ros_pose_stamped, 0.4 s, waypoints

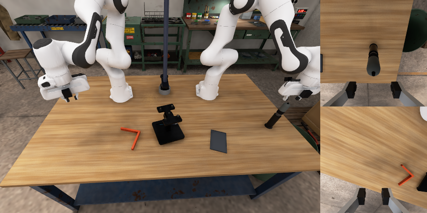R 399 -521 280, 0 -1 -100, -42 91 -1, 28. L 412 682 253, 0 0 -100, 0 100 0, 60. Camera 991 -105 770, -72 5 -69, 6 100 1
right_pose: {position: {x: 0.3991, y: -0.5213, z: 0.2795}, orientation: {x: 0.218, y: -0.976, z: 0.005, w: 0.000}}
right_gripper: {position: 0.0279}
left_pose: {position: {x: 0.4119, y: 0.6820, z: 0.2526}, orientation: {x: 0.002, y: -1.000, z: -0.001, w: 0.001}}
left_gripper: {position: 0.0603}

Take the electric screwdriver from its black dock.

right_pose: {position: {x: 0.3991, y: -0.5215, z: 0.2796}, orientation: {x: 0.217, y: -0.976, z: 0.005, w: -0.001}}
left_pose: {position: {x: 0.4119, y: 0.6825, z: 0.1946}, orientation: {x: 0.002, y: -1.000, z: -0.001, w: 0.000}}
